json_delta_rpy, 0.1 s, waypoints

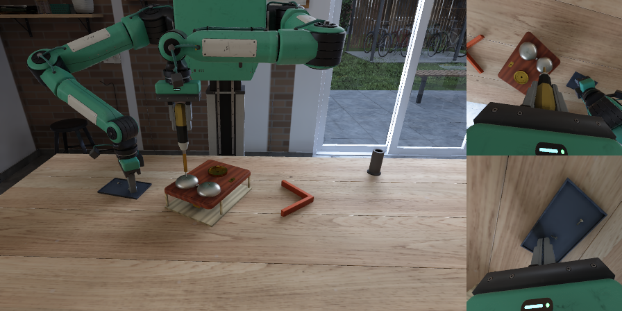R 453 -279 15, 0 0 -100, -85 -53 0, 2. L 511 -83 258, -1 0 -100, 3 -100 0, 28. Base. Camera 1284 92 537, -90 -4 -43, -4 100 -1

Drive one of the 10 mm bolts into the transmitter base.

{"right": {"position": {"x": -0.5, "y": -0.1, "z": -0.1}, "rotation": {"roll": 0.4, "pitch": 0.0, "yaw": -0.4}, "grip": 0.00}, "left": {"position": {"x": 0.4, "y": 0.1, "z": -7.1}, "grip": 0.00}, "base": {"forward": 0.0, "left": -0.2, "turn_left": 0.0}}
